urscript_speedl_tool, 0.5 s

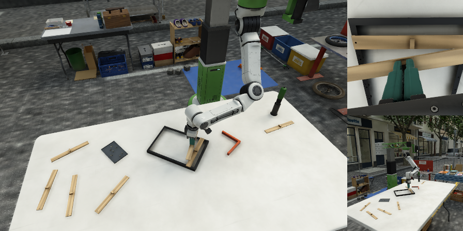R 83 949 793, 0 100 0, -27 0 -96, 7. Base. Camera 1032, -2 68 73, 100 3 0

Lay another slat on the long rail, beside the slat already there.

speedl(in_tool([-0.022, 0.018, 0.060, 0.00, 0.00, 0.28]), a=5)
rq_move(255)
set_base([0.000, 0.000, 0.000])
